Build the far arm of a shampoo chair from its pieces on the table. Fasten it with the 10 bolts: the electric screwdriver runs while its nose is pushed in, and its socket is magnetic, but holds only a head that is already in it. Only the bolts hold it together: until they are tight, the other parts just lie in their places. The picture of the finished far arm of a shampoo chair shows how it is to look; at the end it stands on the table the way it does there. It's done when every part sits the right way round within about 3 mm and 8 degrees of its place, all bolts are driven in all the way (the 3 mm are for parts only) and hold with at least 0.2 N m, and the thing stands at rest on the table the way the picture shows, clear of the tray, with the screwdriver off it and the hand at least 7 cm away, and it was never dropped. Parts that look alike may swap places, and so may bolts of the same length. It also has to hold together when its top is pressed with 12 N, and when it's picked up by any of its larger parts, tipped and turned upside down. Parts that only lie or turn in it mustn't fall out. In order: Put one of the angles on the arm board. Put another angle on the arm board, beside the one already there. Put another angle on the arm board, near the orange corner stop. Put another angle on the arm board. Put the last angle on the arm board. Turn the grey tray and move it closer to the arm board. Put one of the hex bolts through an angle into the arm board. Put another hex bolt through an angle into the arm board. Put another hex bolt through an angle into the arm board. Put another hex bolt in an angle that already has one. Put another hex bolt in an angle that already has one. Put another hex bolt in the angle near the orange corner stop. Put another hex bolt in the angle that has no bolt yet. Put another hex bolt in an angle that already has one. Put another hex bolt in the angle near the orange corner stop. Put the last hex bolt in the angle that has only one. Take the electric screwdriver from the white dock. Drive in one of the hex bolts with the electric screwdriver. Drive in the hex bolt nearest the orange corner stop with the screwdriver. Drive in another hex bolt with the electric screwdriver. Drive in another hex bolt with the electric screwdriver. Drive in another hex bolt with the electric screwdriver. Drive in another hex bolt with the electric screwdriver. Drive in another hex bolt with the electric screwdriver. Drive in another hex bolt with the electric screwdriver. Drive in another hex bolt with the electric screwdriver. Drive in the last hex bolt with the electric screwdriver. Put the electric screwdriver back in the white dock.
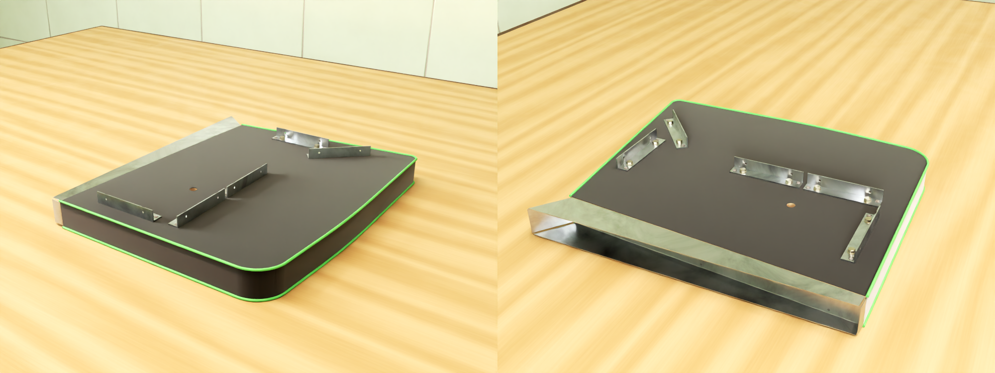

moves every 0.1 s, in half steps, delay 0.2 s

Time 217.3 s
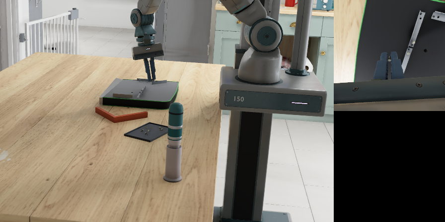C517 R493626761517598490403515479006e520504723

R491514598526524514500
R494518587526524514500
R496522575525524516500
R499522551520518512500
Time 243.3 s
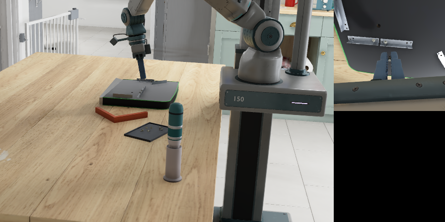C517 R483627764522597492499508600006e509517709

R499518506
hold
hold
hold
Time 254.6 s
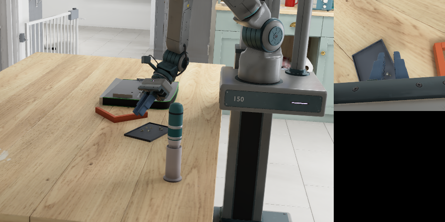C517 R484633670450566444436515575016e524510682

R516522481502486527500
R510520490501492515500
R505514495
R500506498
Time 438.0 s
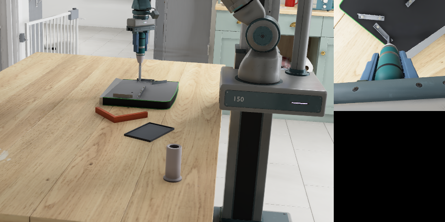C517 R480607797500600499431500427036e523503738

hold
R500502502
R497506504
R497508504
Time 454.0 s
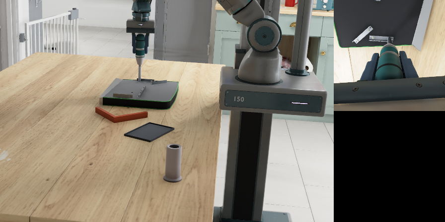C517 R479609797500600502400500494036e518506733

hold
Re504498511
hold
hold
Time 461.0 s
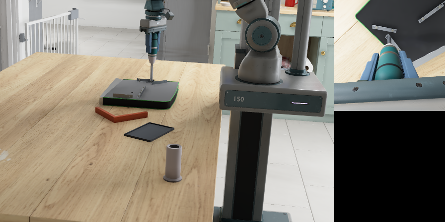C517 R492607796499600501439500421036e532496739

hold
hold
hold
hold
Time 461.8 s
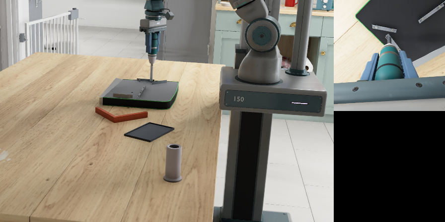C517 R492607796499600502439501421036e532496739

hold
hold
R500494500
R500480500
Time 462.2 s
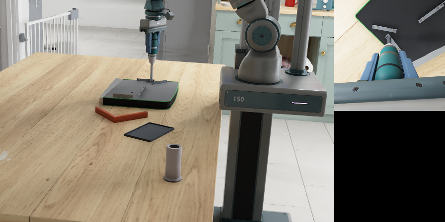C517 R492607796499600502439501421036e532496739

R500470500500496500500
R498474502500488500500
R498482502500478500500
R496488501498470500500
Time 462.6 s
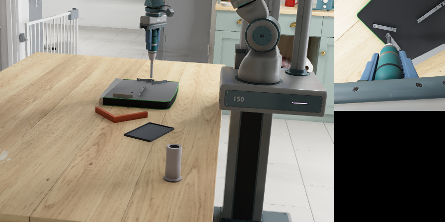C517 R492603796499600502441501420036e534495738

R494492501498464500500
R493496503500462500500
R493500503500462500500
R493502503500464500500
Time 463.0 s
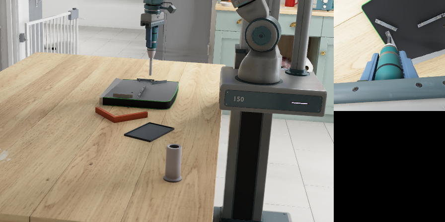C517 R491601796499600500461500408036e535494739

R494506501498470500500
R498506500498480500500
R500504500500490500500
hold
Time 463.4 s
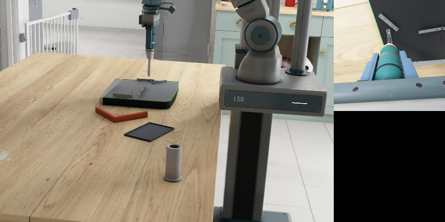C517 R489603797499600499484499401036e535494742

hold
hold
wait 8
R506504499
R513512499498500498500
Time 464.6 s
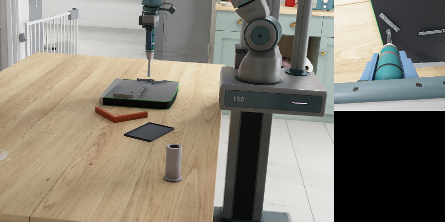C517 R489603797499600500487499401036e535495742

R515512497
R509508498
R504504499
R502504500
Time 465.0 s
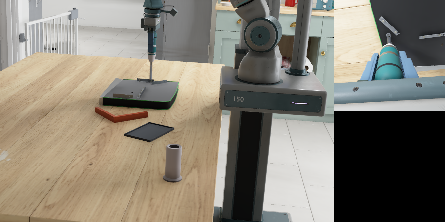C517 R491605797500600499487499401036e535495743

R500504500
R500502500
R500502500
hold
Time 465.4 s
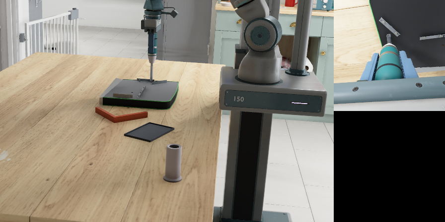C517 R492607797500600499487499401036e534495743

hold
hold
hold
hold
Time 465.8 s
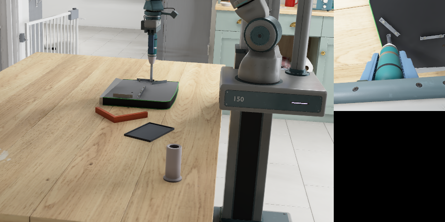C517 R492607797500600499487499401036e534496743

Re493502492
R500500498
R500504498
R500506500
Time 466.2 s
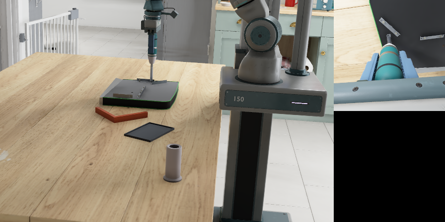C517 R492607797500600499487499401036e534496742

R500508500
R500510500
R500510498
hold
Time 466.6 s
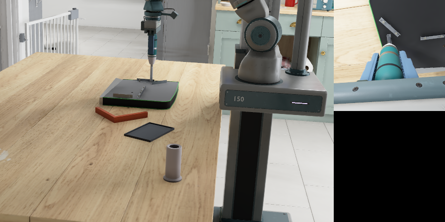C517 R492608797500600499487499401036e533496742

R500508498
hold
hold
hold
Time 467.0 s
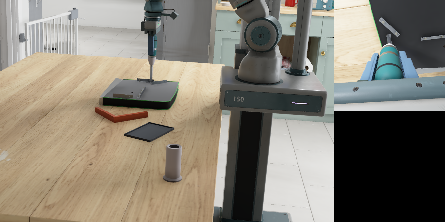C517 R492608797500600499487499401036e533496742

hold
R500508500
hold
hold
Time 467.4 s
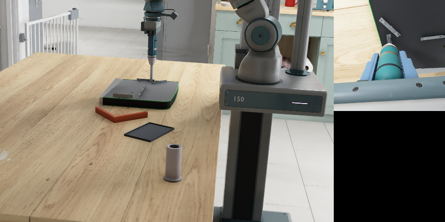C517 R492608797500600499487499401036e533496742

hold
hold
hold
R500508498
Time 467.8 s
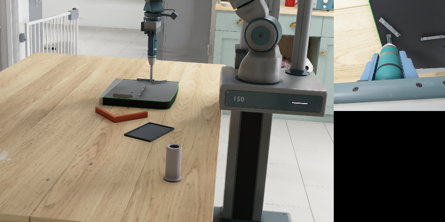C517 R492609797500600499487499401036e533497743

hold
hold
hold
hold
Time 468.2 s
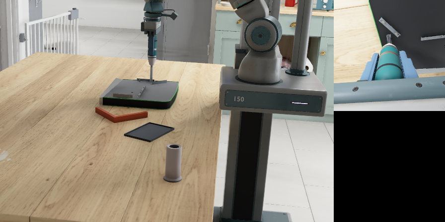C517 R492609797500600499487499401036e532497742

hold
hold
hold
hold
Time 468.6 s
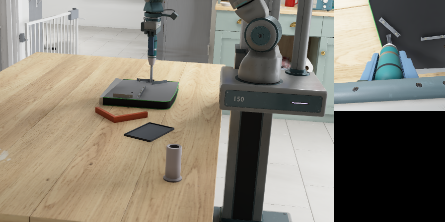C517 R492609797500600499487499401036e532497743

hold
hold
hold
hold
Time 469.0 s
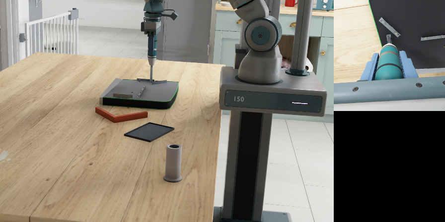C517 R492609797500600499487499401036e532497743

hold
hold
hold
hold
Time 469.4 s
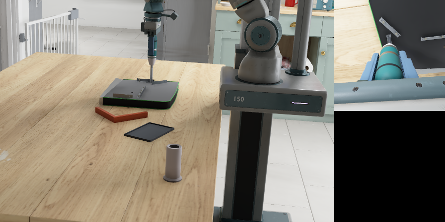C517 R492609797500600499488499401036e532497743

hold
hold
hold
hold
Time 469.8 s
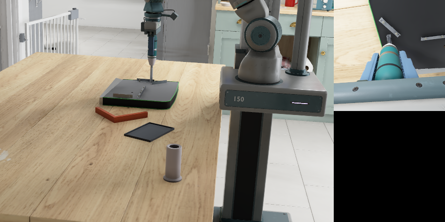C517 R492609797500600499487499401036e532497743

hold
hold
hold
hold
hold
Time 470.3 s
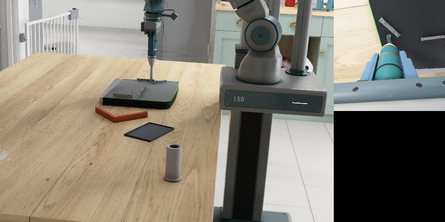C517 R492609797500600499487499401036e532497743

hold
hold
hold
hold
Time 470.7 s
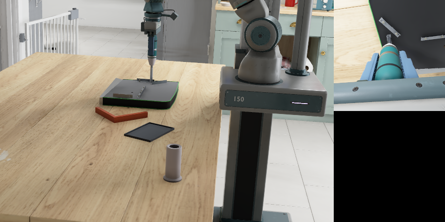C517 R492609797500600499487499401036e532497743

hold
hold
hold
hold
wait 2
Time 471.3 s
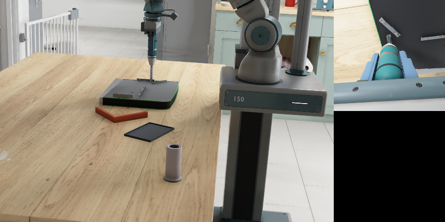C517 R492609797500600499487499401036e532497743

hold
hold
hold
hold
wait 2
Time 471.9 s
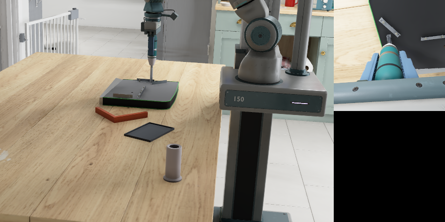C517 R492609797500600499487499401036e532497743

hold
hold
hold
hold
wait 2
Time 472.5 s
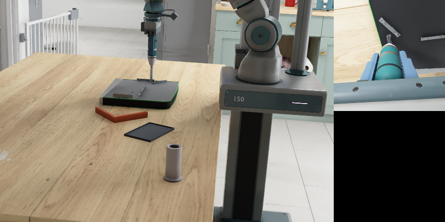C517 R492609797500600499487499401036e532497743

hold
hold
hold
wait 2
R500502498
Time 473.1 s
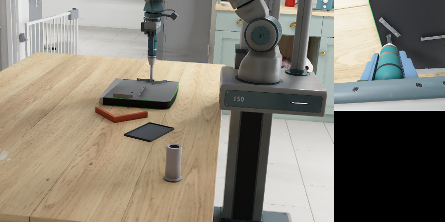C517 R492609797500600499487499401036e532497743

R500492498
R500484498
R500476500
R506470501
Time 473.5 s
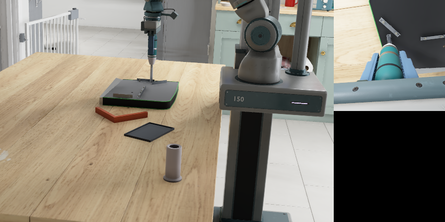C517 R492608797500600499487499401036e533496742

R516470503
R532478505
R551494509502500500500
R549506508
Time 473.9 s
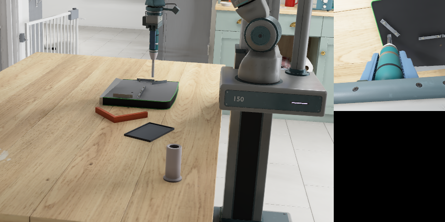C517 R494602797500600499487499401036e536494741

R528512504
R508508500
R500504500500500500500
R500498500
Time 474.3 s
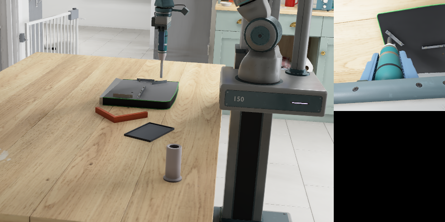C517 R502604798499600500487499401036e540492741

hold
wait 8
R502498498
R509502498
R511504496502500498500
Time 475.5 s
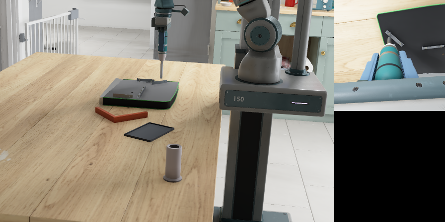C517 R502604798499600500487500401036e540492742

R509504496
R505504497
R504504499
R502506500
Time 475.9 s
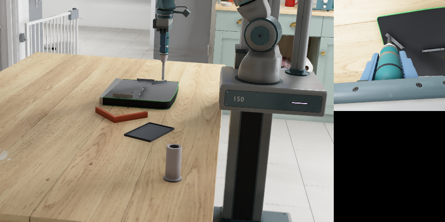C517 R504605797500600501487501401036e540491741

R500504500
R500502500
hold
R500500498
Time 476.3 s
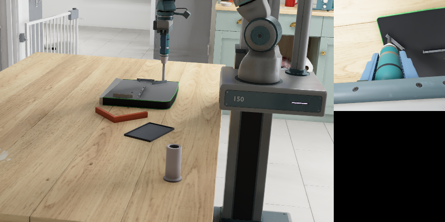C517 R504607798500600501487501401036e540492742

hold
hold
R500498500
hold
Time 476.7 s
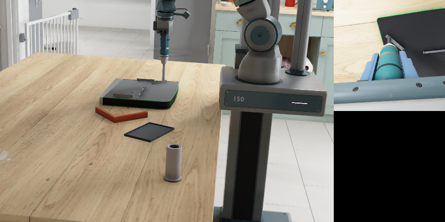C517 R504607797500600501487501401036e539492742

hold
R500500500
R502504500
R502506500
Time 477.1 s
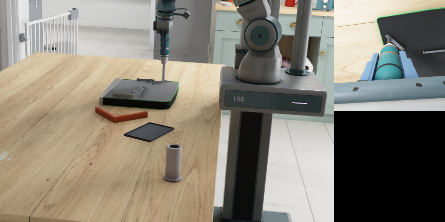C517 R504607798500600501487501401036e539492742

R500510500
R500510500
R500510500
hold
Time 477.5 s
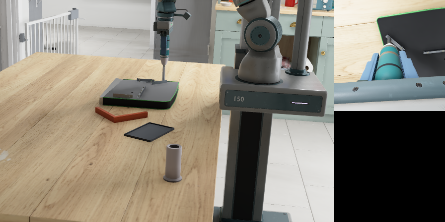C517 R504608798500600500487500401036e539492742

hold
hold
hold
hold
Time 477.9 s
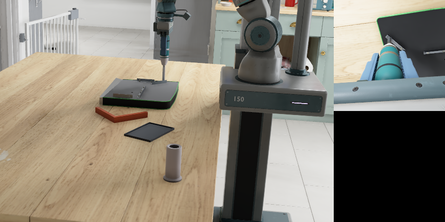C517 R504608798500600500487500401036e539492742

R500508500
hold
hold
hold
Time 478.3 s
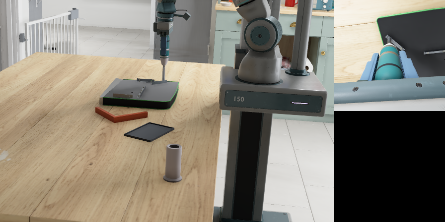C517 R504609798500600500487500401036e539493742

hold
hold
hold
R500508500
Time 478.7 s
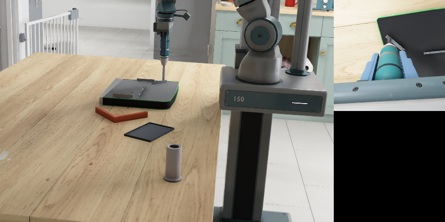C517 R504609798500600500487500401036e539493742

hold
R500508500
hold
hold
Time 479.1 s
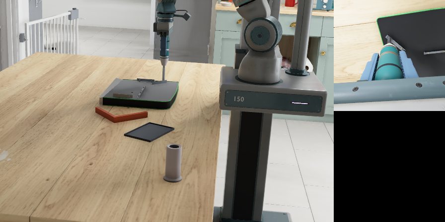C517 R504609798500600500487500401036e539493742

hold
hold
hold
hold
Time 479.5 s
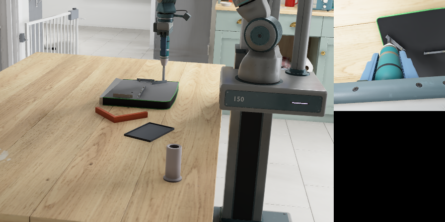C517 R504609798500600500487500401036e538493743

hold
hold
hold
hold
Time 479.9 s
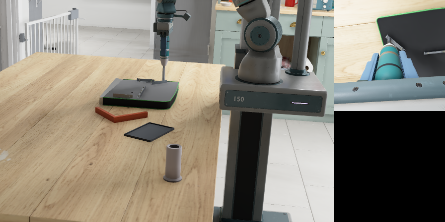C517 R504609798500600500487500401036e538493743

hold
hold
hold
Re489506494
